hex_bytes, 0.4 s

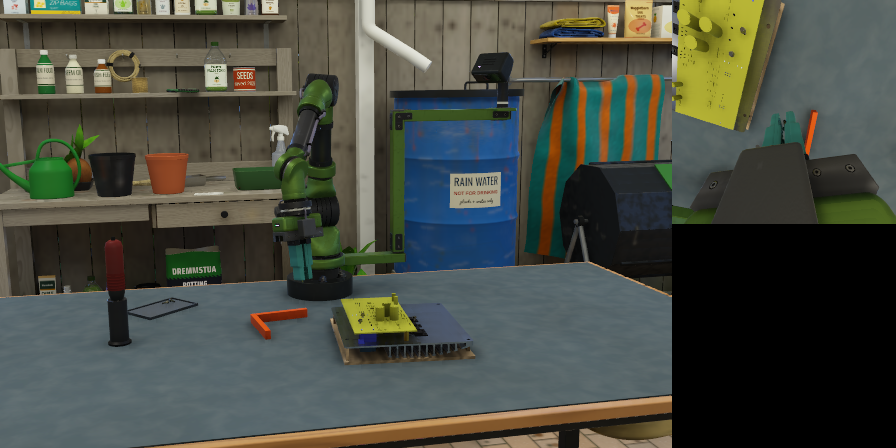R -74 372 1527, 10 99 -13, -80 0 -60, 8. Camera 510, 0 17 99, 100 1 0

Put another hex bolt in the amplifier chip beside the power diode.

AF75A28E285B6C14B1FF5
